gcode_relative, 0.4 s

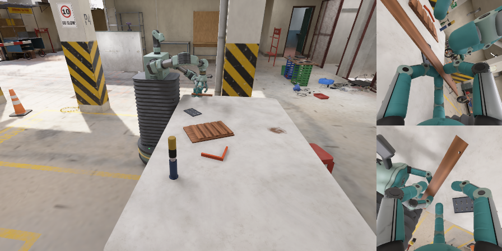R 464 -134 148, -1 10 -99, -1 -99 -10, 54, tips 0 -35 147, 30 18 147, -30 17 147. L 418 -134 95, 0 -100 -10, 0 -10 100, 6, tips 0 16 132, 5 -6 132, -8 -6 131. Base. Camera 584 -1882 702, -12 88 -47, 99 14 0

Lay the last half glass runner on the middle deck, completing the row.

T1 G91 G1 X1.4 Y3.5 Z-23.3 A0.7 B2.0 C0.0 S53.5
T2 G91 G1 X0.0 Y0.0 Z0.0 A0.0 B0.0 C0.0 S0.0
